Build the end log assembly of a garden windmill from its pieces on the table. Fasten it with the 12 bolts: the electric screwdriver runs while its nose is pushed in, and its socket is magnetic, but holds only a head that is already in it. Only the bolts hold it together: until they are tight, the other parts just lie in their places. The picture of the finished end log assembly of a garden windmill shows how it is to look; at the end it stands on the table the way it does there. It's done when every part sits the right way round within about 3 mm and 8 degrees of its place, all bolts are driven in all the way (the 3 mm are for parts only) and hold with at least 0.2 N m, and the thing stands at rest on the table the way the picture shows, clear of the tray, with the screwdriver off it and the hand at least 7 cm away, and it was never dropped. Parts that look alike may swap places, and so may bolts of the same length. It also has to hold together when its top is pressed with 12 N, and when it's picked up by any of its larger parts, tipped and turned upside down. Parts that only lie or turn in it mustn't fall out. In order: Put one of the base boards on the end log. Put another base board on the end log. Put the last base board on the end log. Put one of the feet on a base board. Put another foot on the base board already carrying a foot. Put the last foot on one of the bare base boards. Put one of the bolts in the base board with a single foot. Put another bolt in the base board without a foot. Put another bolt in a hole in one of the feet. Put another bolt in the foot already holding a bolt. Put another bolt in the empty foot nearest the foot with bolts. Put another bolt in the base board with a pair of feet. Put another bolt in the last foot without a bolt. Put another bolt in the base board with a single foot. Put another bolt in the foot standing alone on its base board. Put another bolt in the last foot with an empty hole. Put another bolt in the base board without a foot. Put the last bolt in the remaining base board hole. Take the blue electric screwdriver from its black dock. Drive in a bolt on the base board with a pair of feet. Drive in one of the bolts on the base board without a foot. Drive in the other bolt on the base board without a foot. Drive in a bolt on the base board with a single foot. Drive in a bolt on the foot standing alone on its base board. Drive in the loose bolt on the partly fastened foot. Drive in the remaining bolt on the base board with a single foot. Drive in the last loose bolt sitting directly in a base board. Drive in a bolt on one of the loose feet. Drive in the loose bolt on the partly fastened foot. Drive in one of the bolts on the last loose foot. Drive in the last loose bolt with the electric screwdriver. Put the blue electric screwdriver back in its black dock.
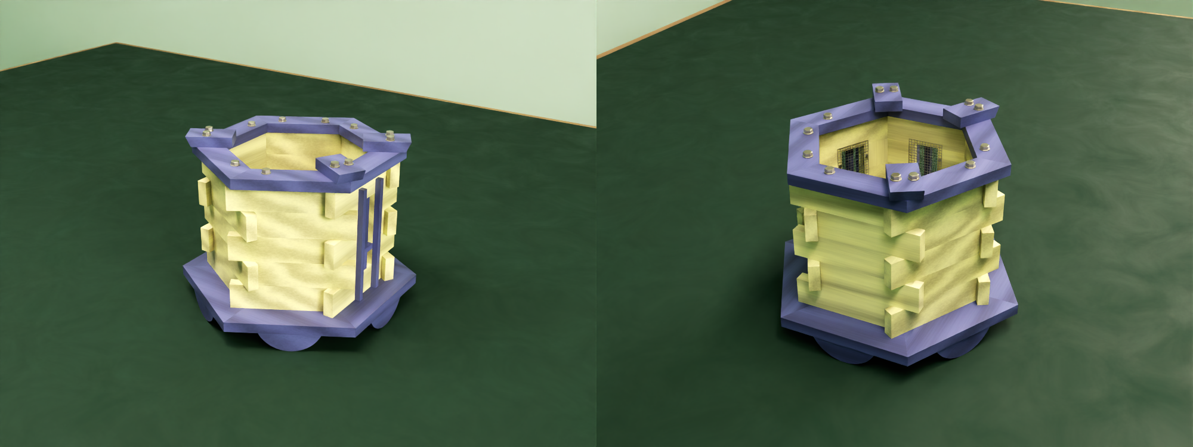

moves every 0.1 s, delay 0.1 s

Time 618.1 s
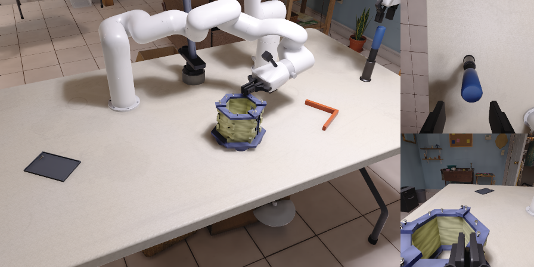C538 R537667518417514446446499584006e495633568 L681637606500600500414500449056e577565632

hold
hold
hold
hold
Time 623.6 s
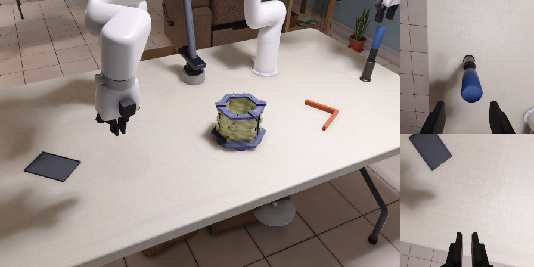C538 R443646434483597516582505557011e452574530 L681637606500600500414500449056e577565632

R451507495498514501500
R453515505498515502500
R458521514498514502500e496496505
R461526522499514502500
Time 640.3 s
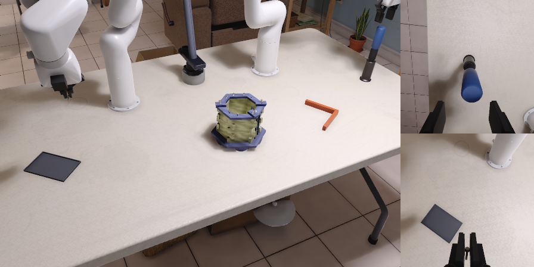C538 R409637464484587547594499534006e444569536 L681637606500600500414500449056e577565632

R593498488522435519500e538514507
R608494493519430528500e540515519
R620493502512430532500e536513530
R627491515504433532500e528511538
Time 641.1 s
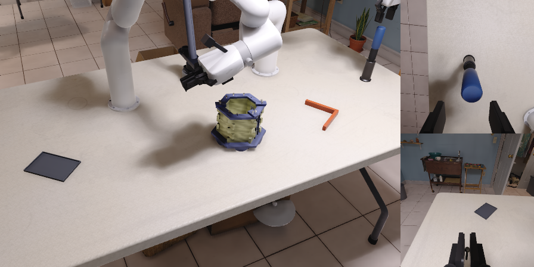C538 R495632471415527454451494587006e466578553 L681637606500600500414500449056e577565632

R589490578487459511500e503506530
R572491576489466507500
R552493564491474504500e500504520
R534494547493482503500
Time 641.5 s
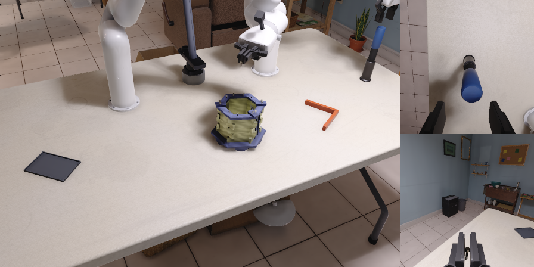C538 R534627502455504411411493545006e468581566 L681637606500600500414500449056e577565632

R517496527496490502500
hold
R501500501
hold
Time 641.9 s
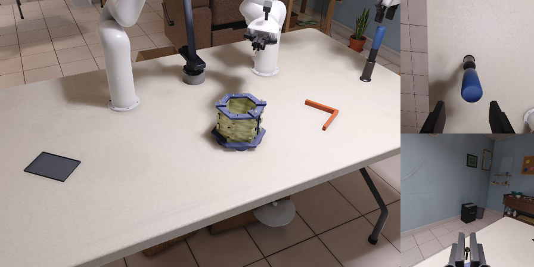C538 R543625516471497404405493529006e467582570 L681637606500600500414500449056e577565632

hold
hold
R499505500
R499516500
R499530499
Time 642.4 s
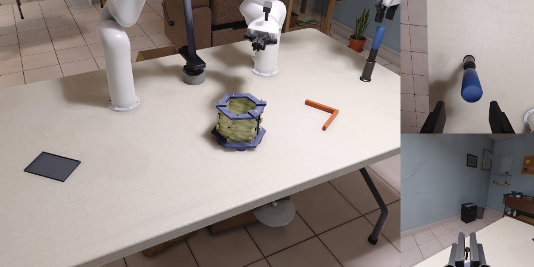C538 R543626516471498404405493529006e468582570 L681637606500600500414500449056e577565632

R499542498
R499548498
R500550500
R501547501
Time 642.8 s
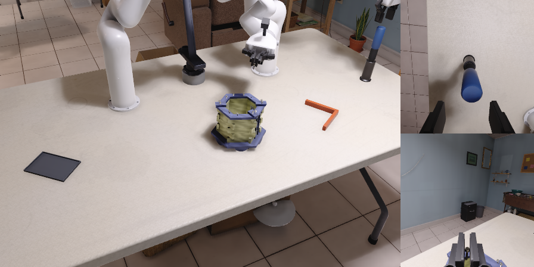C538 R543641515471497404405493530006e473587571 L681637606500600500414500449056e577565632

R500540501
R499531500
R500525500
R500519500
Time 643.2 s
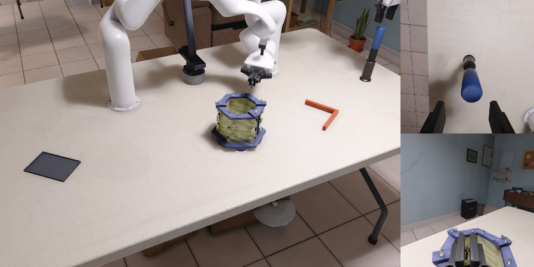C538 R543658515471497404405493530006e479594573 L681637606500600500414500449056e577565632

R500510500
hold
hold
hold
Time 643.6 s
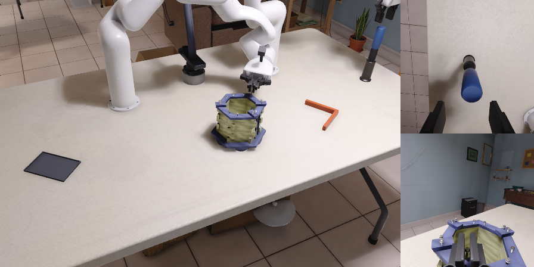C538 R543663515471497404405493529006e481597573 L681637606500600500414500449056e577565632

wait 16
R500501501
R500503501
R500505502
R501505501
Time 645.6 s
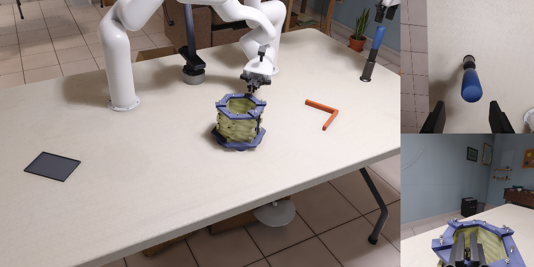C538 R543663516471497404405493529006e481597573 L681637606500600500414500449056e577565632

R501504501
R501504500
R500503500
R500503500
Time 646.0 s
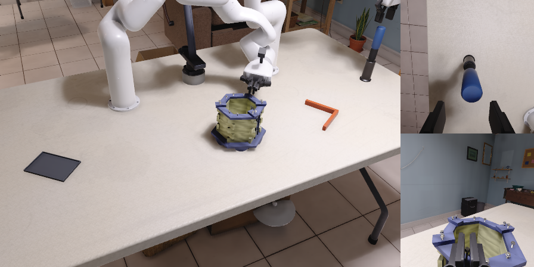C538 R543665516471497404405493529006e482598574 L681637606500600500414500449056e577565632

R500503500
R500504500
R500500500
hold
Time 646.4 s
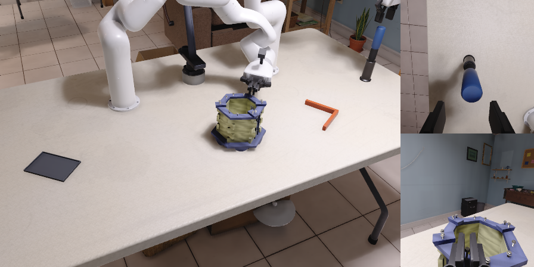C538 R543666516470497405405493530006e482599574 L681637606500600500414500449056e577565632

hold
hold
hold
hold
